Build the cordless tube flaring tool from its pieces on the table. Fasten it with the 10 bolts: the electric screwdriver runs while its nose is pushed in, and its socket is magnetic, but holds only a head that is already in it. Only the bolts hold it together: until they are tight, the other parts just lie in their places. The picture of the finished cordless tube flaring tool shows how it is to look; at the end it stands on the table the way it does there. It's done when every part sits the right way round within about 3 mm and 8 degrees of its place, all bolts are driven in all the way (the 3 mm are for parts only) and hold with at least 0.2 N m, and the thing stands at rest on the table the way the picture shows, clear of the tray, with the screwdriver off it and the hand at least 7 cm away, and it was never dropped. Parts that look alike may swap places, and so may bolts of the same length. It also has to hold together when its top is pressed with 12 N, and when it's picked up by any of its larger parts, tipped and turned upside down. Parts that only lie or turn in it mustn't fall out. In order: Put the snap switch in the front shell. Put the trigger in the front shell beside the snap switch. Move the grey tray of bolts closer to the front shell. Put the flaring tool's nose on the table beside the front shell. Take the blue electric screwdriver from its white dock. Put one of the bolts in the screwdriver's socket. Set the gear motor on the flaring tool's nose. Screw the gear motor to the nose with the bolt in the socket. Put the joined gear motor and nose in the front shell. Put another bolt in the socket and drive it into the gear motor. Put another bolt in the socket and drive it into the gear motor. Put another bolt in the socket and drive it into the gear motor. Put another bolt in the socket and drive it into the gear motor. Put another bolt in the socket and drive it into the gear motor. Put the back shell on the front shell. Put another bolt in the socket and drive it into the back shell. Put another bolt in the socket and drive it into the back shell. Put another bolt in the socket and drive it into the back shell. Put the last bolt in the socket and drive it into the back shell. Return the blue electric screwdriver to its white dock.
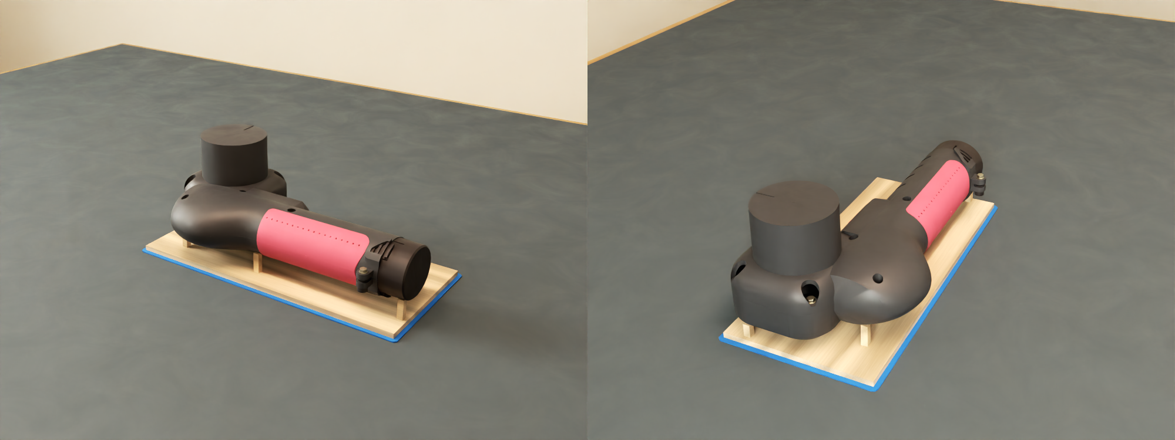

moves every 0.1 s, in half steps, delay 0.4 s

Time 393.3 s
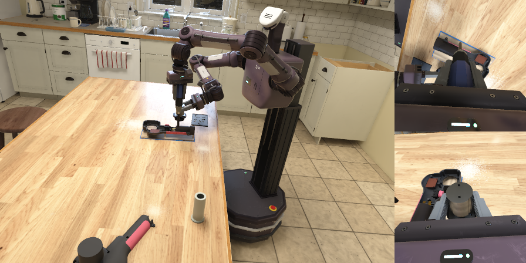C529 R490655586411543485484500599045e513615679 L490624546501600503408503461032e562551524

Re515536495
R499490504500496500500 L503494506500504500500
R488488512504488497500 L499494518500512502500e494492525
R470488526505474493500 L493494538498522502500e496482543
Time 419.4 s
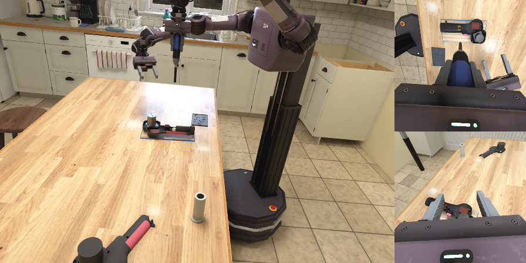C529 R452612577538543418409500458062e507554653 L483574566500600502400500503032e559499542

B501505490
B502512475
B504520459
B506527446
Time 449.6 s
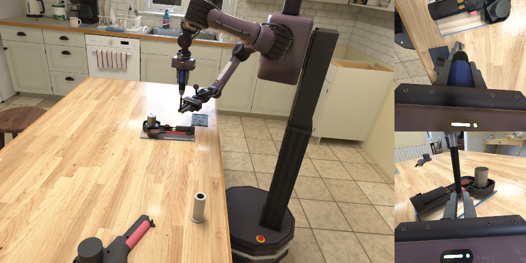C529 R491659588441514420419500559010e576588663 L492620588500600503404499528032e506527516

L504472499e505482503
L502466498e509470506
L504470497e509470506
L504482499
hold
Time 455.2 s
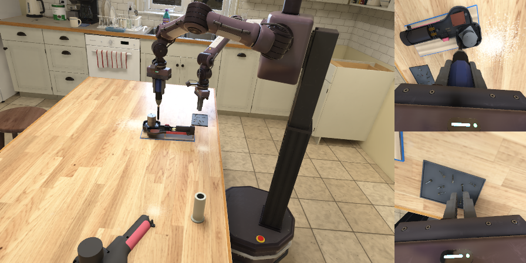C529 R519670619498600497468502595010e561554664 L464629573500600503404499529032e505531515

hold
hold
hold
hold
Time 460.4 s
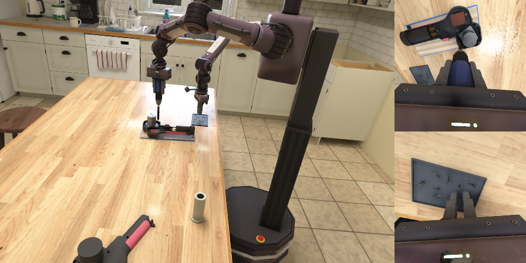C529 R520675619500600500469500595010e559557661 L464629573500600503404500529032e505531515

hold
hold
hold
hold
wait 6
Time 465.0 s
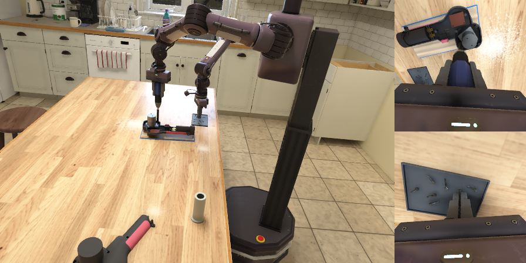C529 R520681619501600500474500597002e558562659 L463633572500600504404499529032e505532515

L499498496
L501496496
hold
L504496499
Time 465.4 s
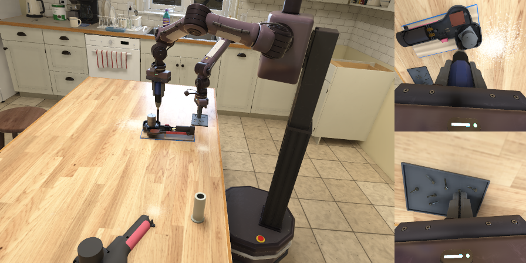C529 R520681619501600500474500597002e558562659 L463633573501600503404500529032e505532516

L504500499
hold
hold
L502496500
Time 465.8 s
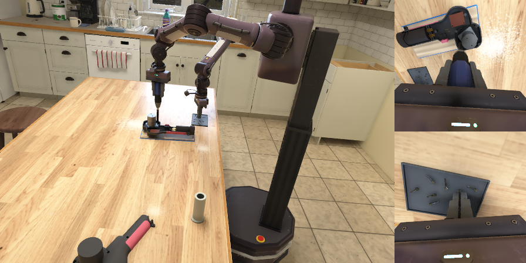C529 R520681619501600500474500597002e558562659 L463633572501600503404500529032e505533516

hold
hold
hold
hold
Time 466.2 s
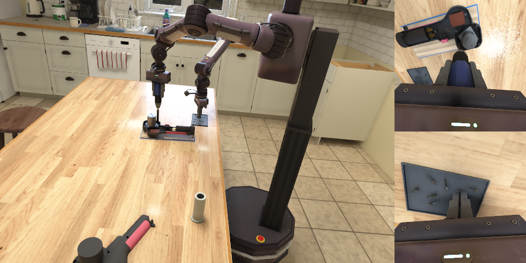C529 R520681619501600500474500597002e558562659 L463634572501600504404499529032e505533515

hold
hold
hold
hold
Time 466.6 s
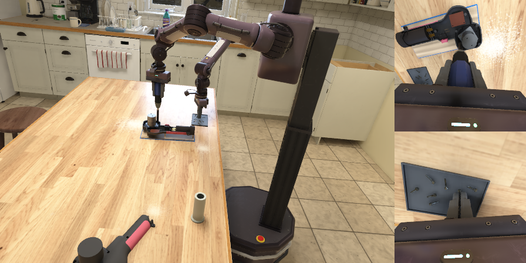C529 R520681619501600500474500597002e558562659 L463634573501600503404500529032e505533516

hold
hold
hold
hold
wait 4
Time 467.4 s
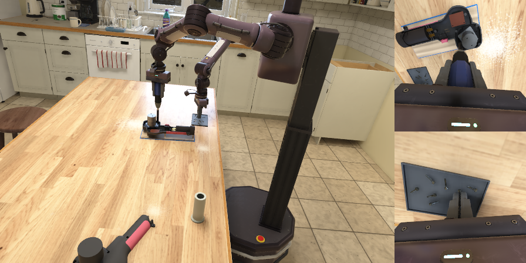C529 R520681619501600500474500597002e558562659 L463634573501600503404500529032e505533516

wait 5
L504500499
L504506499
L502510500
L502510498
L502512498
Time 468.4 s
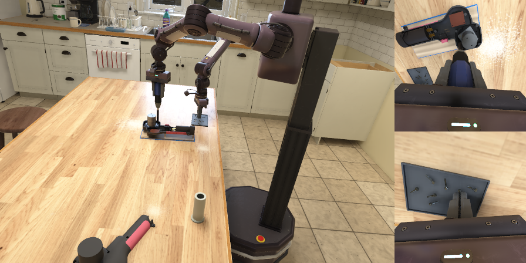C529 R520681619501600500474500597002e558562659 L463634573501600503404500529032e505533516

R504502499500500500500 L504514497
L504512497
L504512497
L502514498
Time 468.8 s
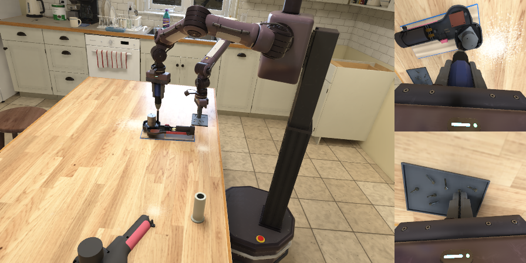C529 R520681619501600500474500597002e558562659 L463635573501600503404500529032e504534516

L502516498
L504518497
hold
hold
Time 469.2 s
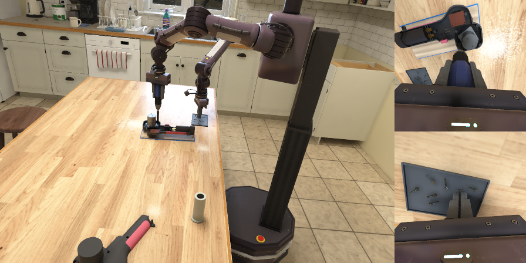C529 R520681619500600500474500597002e558562659 L463636573501600503404500529032e504535517

hold
hold
hold
hold
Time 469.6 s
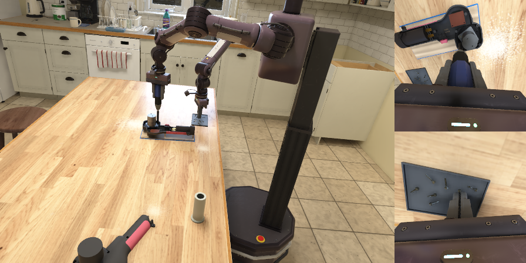C529 R520681619500600500474500597002e558562658 L463636573501600503404500529032e504535517

hold
L503518495
hold
hold
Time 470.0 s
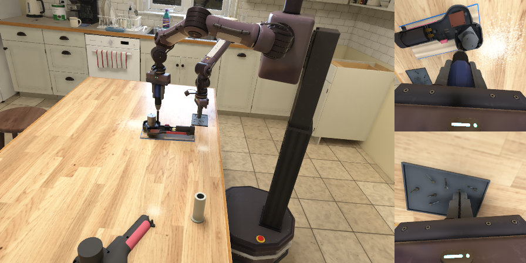C529 R520681619500600500474500597002e558562658 L463636573501600503404500529032e504535517

hold
hold
hold
hold
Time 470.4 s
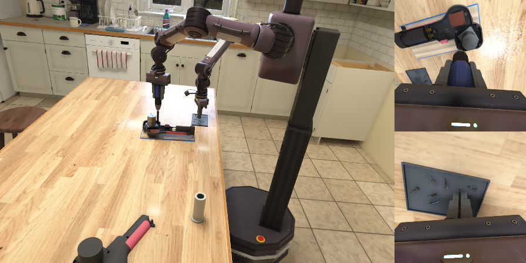C529 R520681619500600500474500597002e558562658 L463636573501600503404500529032e504535517

L502518498
hold
hold
hold
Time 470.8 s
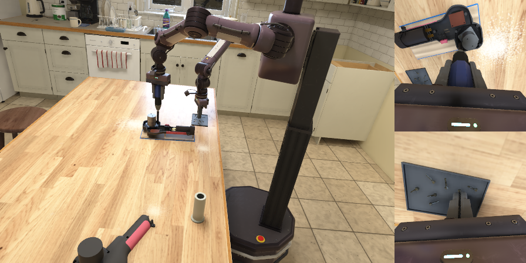C529 R520681619500600500474500597002e558562658 L463637573501600503404500529032e504535517

L503518495
hold
hold
hold
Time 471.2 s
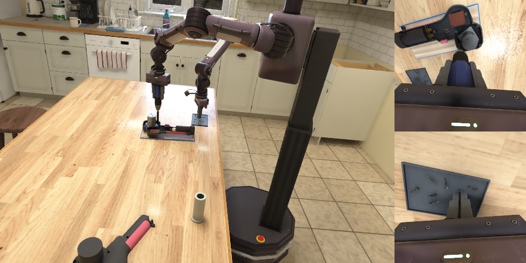C529 R520681619500600500474500597002e558562658 L463637573501600503404500529032e504535518

L504518497
hold
hold
hold
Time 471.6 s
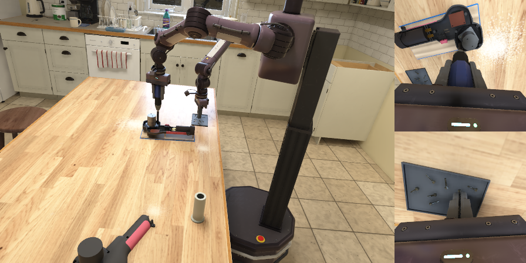C529 R520681619500600500474500597002e558562658 L463637573501600503404500529032e504535517

hold
hold
hold
hold
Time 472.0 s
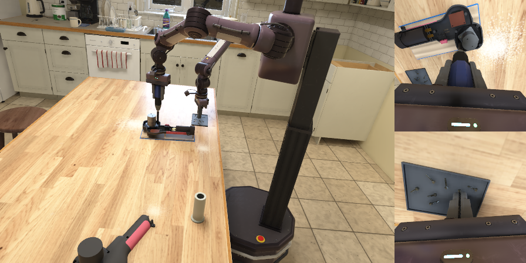C529 R520681619500600500474500597002e558562658 L463637573501600503404500529032e504535517

hold
hold
hold
L503516495
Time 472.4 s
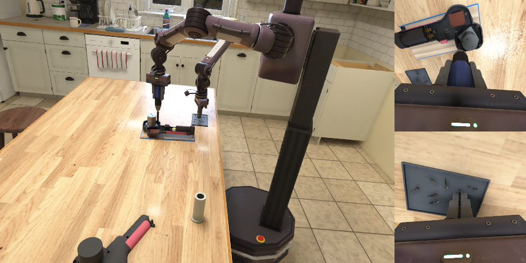C529 R520681619500600500474500597002e558562658 L463637573501600503404500529032e504536517

hold
L502516498
L502516498
hold
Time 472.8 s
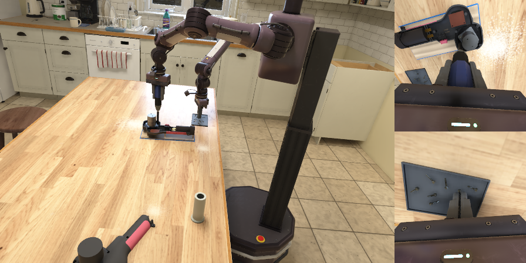C529 R520681619500600500474500597002e558562658 L463637573501600503404500529032e504536517

hold
L503516495
hold
Le500666465
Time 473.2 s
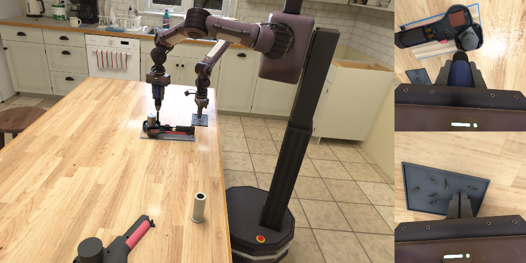C529 R520681619500600500474500597002e558562659 L463637573501600503404500529032e504536518

hold
hold
hold
hold
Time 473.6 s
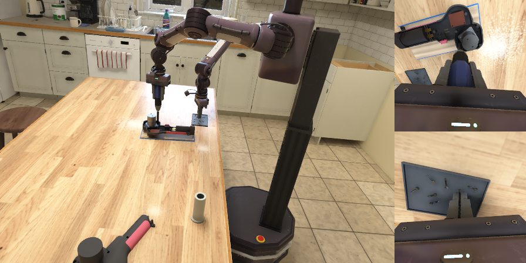C529 R520681619500600500474500597002e558562658 L463638573501600503404500529032e504536517

hold
hold
R502502500
hold
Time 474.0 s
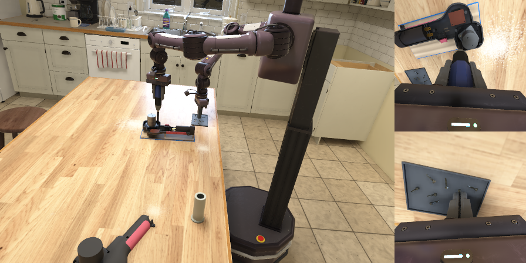C529 R520681619501600500474500597002e558562659 L463638573501600504404500529032e504556513

hold
hold
hold
hold
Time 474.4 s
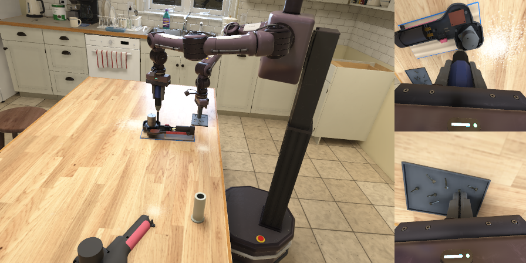C529 R520681619500600500474500597002e558562659 L463638573501600504404500529032e504556512

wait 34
R502488500 L501504494e499494506
R500470498498498500500 L501492496e497480505
R490456490488492510500 L503472495e497468505
R484452478473484521500 L509454496496502503500e498460500
R474460470463478533500 L519430503498512502500e498444500
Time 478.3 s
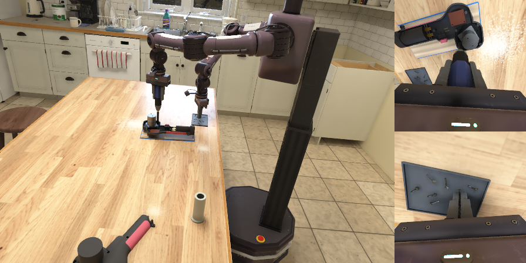C529 R520681619500600500474500597002e558562658 L463638573501600505404500529032e504556512

R474474466456474540500 L532424509502526500500e502438498
R467476465454474547500 L537438512508552497500e505426495
R469480465456474550500 L542468509509578494500e508422499
R467480465459476554500 L541480505511590496500e509436496
